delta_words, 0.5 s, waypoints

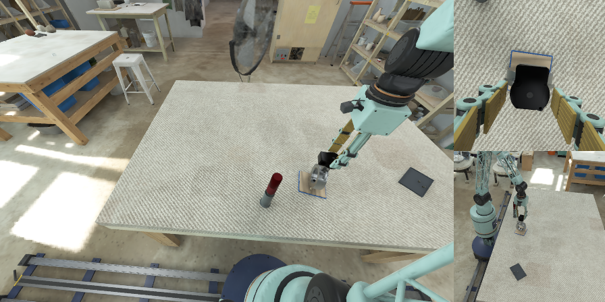R 407 462 366, 1 100 0, 30 0 95, 71. Base. Head 12 50. Camera 686, 0 77 64, 100 0 0

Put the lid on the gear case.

R up 34 away 1 tipaway 0 B500500500
